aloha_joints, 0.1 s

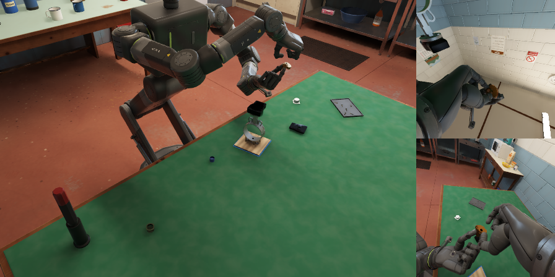R joints 94 -2 -63 74 82 -72 24, 462 201 320, -21 21 -95, 57 82 5, 13, tips 17 27 106, 17 67 108, 6 44 74, -10 40 66, -21 39 59. L joints 15 41 -45 120 -101 -51 -17, 453 200 272, 43 33 84, -72 68 10, 4, tips 15 -34 124, 16 -59 126, 7 -45 63, -10 -43 56, -22 -42 51. Torso joints 251. Base. Camera 1071 -754 835, -57 52 -64, 67 74 0
[0.258, 0.720, -0.788, 2.094, -1.764, -0.882, -0.297, 0.04, 0.015, -0.034, 0.124, 0.016, -0.059, 0.126, 0.007, -0.045, 0.063, -0.010, -0.043, 0.056, -0.022, -0.042, 0.051, 1.632, -0.035, -1.107, 1.293, 1.432, -1.259, 0.420, 0.13, 0.017, 0.027, 0.106, 0.017, 0.067, 0.108, 0.006, 0.044, 0.074, -0.010, 0.040, 0.066, -0.021, 0.039, 0.059, 0.251, 0.000, 0.000, 0.000]

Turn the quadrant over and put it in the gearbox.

[0.259, 0.723, -0.783, 2.103, -1.756, -0.878, -0.304, 0.00, 0.016, -0.048, 0.119, 0.018, -0.045, 0.121, 0.007, -0.045, 0.063, -0.010, -0.043, 0.056, -0.021, -0.042, 0.051, 1.726, -0.109, -1.187, 1.117, 1.557, -1.316, 0.361, 0.13, 0.017, 0.028, 0.106, 0.017, 0.067, 0.108, 0.006, 0.044, 0.074, -0.010, 0.040, 0.066, -0.021, 0.039, 0.060, 0.248, 0.000, 0.000, 0.000]
